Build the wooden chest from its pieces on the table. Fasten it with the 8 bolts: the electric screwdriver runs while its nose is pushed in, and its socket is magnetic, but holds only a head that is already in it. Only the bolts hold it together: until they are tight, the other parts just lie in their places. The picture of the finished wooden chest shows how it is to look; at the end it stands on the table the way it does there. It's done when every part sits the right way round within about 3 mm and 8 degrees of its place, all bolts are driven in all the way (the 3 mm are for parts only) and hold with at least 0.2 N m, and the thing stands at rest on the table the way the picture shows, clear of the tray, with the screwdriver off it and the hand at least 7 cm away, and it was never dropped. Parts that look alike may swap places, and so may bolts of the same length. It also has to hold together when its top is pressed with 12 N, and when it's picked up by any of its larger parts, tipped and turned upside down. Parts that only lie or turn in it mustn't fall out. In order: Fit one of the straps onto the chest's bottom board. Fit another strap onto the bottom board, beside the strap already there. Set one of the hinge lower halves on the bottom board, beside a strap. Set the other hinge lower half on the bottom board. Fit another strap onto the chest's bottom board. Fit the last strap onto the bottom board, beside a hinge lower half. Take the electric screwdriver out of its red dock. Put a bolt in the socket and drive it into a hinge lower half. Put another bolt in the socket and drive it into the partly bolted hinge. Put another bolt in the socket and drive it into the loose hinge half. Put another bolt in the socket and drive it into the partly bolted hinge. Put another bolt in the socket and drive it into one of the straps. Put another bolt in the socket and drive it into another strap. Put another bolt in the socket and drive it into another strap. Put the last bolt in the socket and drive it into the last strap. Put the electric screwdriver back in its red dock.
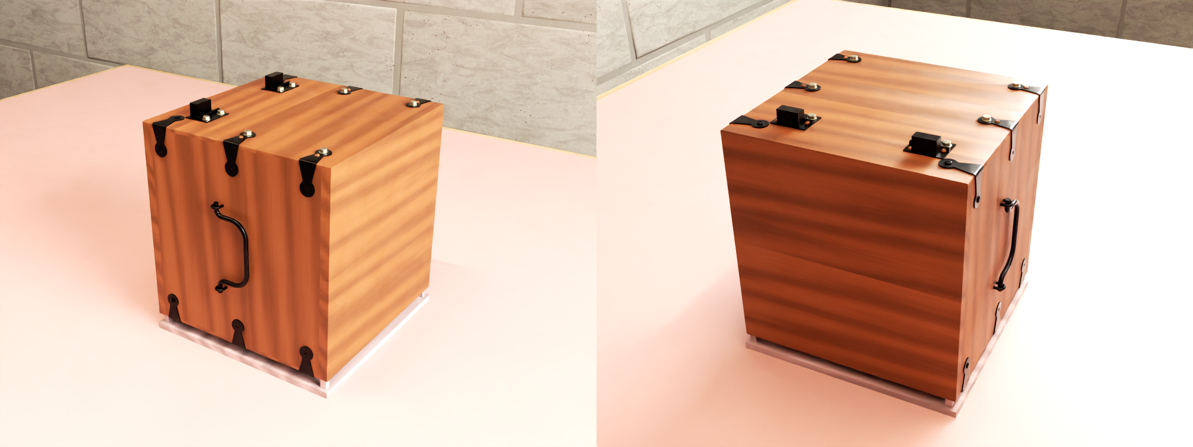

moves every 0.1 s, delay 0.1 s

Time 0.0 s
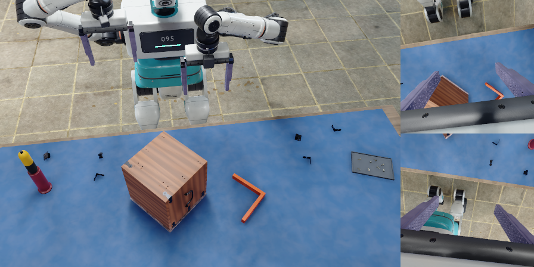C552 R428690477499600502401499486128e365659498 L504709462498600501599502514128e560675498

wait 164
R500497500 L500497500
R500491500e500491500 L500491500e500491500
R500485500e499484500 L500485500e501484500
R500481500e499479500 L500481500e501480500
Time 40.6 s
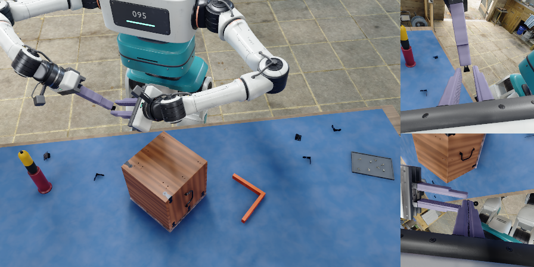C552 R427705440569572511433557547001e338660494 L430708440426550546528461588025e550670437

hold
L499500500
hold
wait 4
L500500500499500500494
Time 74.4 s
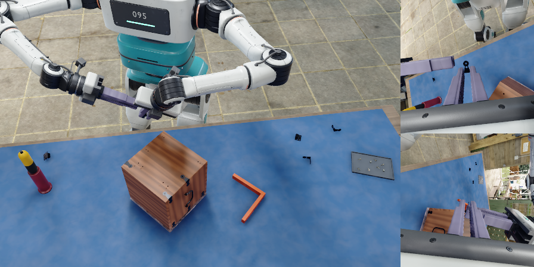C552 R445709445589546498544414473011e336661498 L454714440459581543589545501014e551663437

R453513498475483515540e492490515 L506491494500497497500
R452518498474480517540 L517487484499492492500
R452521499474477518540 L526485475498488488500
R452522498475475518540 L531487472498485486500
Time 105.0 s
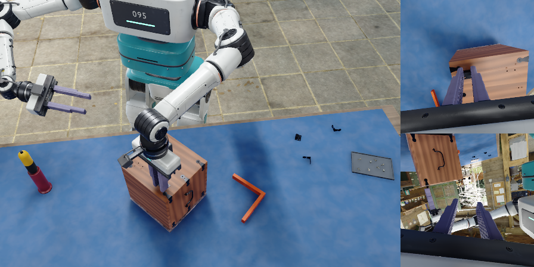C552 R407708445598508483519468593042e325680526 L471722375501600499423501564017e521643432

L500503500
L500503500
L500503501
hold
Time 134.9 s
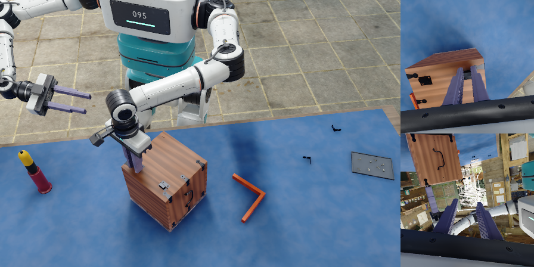C552 R407708445598508483519468593042e325680526 L451724392501600499423501564017e517653430

hold
hold
hold
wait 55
L500497501
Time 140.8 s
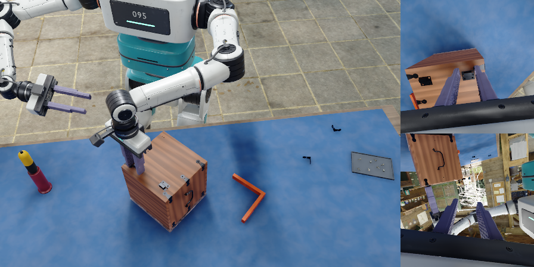C552 R407708445598508483519468593042e325680526 L451724392501600499423501564034e517653430

L500486501e501490502
L501477501
L501477501
L501483501
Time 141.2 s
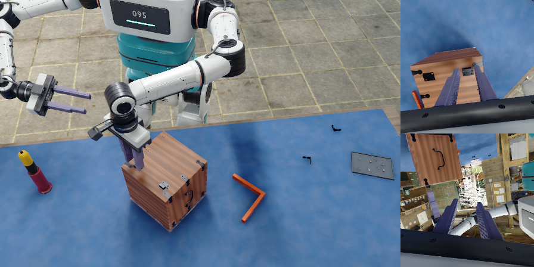C552 R407708445598508483519468593042e325680526 L451717392500600498423501564034e518650430

L500491500
hold
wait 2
L500500500
B498500500
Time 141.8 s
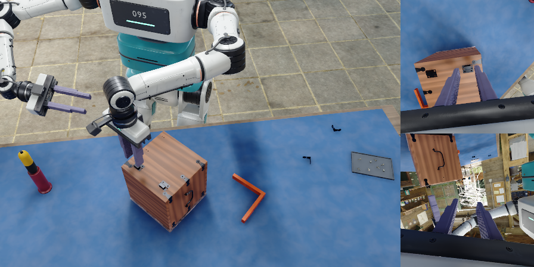C552 R407708445598508483519468593042e325680526 L451714392501600499423501564034e518648431

B489500501
B475500501
B462500501
R502498502 L502498503 B451500502
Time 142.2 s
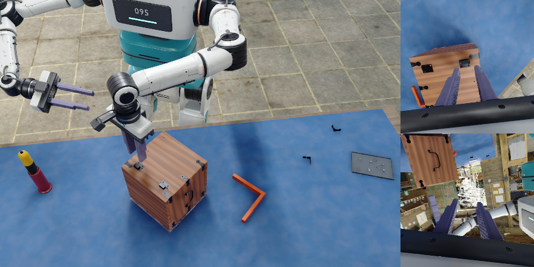C552 R409709451598508483519467593042e326680531 L453714399501600499423501564034e519648436

B445500502
B442500502
B443500502
R500500500500499500500 B448500502
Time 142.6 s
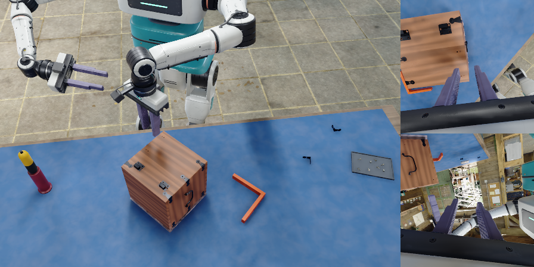C552 R417708475598508484518468593042e333680552 L462714423501600499422501563034e527648458

B457500502
L500501498 B469500502
R499501498 L499501498 B482500501
B492500502
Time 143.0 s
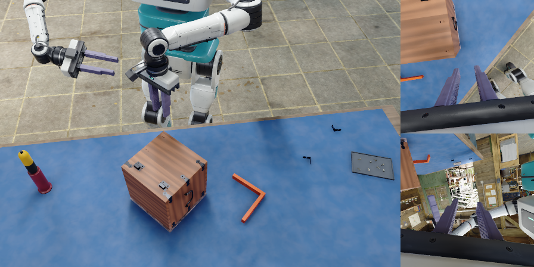C552 R423708492599508485517468593042e339680570 L468713440500600498422501563034e533648478

R501501497 L503501499 B491500512
R508501495500498500500 L513501499500498500500 B479499528
R518499494500495501500 L526499501500495501500 B465498543
R523498494500494501500 L532497503500494501500 B454498554
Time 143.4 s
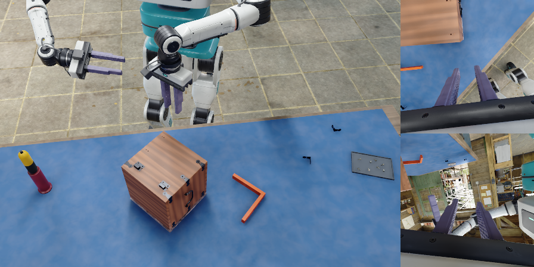C552 R432709493599508493509467594042e342680568 L481714446501600499417501556034e541648486

R521499494500495500500 L530498503500494500500 B447497563
R517500496500496500500 L523500504500495500500 B443497567
R512500498500497500500 L515500504 B444497567
L507499502500499499500 B448497563
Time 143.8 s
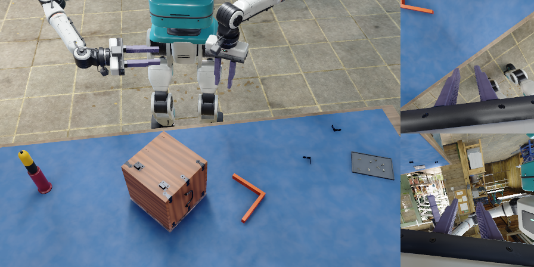C552 R464708509598508521483467593042e357682557 L524714476500600499405501531034e573648527

R496500499500501500500 L497500498500500499500 B455497555
R488501500500503500500 L486501495500502499500 B465498543
R483501500500505500500 L479501491501504499500 B477499529
R479501498500506500500 L474501488501506500500 B490500513
